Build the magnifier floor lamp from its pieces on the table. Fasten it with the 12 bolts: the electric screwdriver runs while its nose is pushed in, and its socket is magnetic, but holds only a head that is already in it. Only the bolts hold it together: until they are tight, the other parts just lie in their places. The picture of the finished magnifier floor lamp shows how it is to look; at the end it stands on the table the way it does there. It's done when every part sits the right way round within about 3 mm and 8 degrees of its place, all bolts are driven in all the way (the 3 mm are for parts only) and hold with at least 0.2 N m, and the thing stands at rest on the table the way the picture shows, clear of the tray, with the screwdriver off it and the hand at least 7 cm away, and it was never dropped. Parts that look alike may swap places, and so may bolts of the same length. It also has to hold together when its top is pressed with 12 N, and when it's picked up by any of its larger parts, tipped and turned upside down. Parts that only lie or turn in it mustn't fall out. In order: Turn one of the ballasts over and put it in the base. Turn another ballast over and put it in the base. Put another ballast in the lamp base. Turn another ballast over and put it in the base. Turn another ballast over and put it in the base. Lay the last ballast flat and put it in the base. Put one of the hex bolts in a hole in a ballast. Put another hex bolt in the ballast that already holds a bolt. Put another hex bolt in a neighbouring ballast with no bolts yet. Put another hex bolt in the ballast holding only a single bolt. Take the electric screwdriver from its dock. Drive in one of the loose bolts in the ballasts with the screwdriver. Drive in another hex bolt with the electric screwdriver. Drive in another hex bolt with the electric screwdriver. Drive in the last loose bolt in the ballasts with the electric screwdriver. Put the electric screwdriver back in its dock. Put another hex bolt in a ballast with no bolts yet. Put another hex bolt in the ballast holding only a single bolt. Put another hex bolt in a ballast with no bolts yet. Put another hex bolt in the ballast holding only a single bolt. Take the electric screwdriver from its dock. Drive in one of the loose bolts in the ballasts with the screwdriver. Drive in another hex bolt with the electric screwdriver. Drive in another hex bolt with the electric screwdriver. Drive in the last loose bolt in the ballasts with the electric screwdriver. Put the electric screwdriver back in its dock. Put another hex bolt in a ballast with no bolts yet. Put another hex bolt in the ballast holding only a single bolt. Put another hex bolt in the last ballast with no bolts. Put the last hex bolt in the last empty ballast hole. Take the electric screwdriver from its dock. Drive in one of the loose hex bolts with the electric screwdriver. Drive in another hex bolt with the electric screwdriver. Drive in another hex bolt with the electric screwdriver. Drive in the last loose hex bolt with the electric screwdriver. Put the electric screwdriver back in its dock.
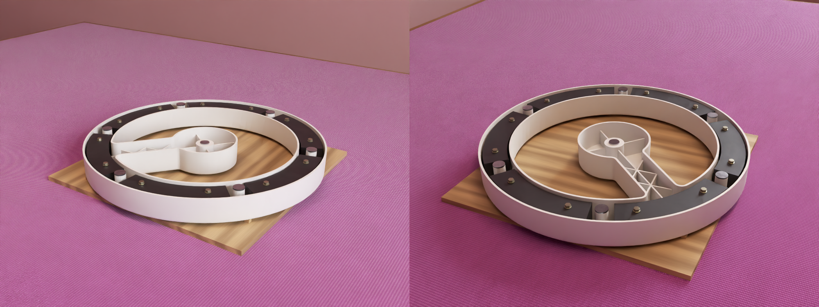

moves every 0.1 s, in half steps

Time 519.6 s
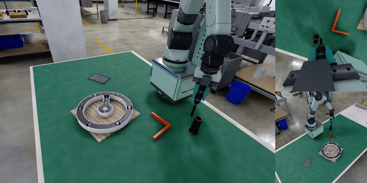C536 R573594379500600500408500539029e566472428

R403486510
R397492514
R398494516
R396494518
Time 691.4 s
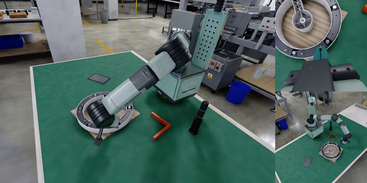C536 R478638373504584554600499494006e536546377

R499504502
R500500500
hold
hold
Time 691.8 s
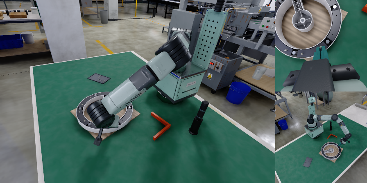C536 R478638373504584554600499494006e536546377

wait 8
R499502502
hold
R499502502
R499502502
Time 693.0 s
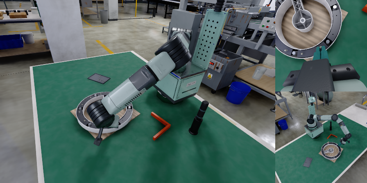C536 R478638373504584554600499494006e536546377

R498504499
hold
R501502498
R503502499
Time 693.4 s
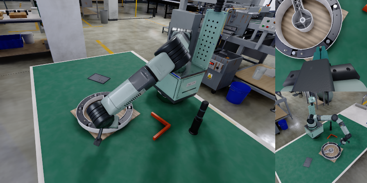C536 R478639373504584554600499494006e536547377

R502502501
R501502503
R499504502
hold
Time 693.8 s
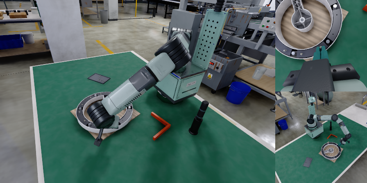C536 R478639373504584554600499494006e536547377

hold
R500504500
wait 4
Re482486508
hold
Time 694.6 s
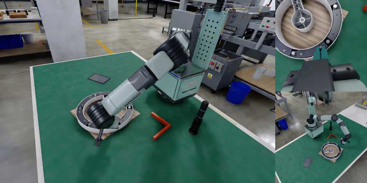C536 R478639373504584554600499494006e535546377

hold
R500504500498500499515
R500504500498500499505
hold
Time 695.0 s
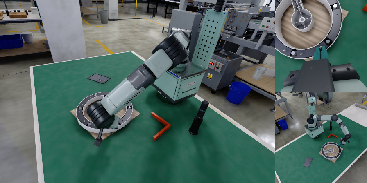C536 R478639373504584554600499494006e534545378

hold
hold
hold
hold
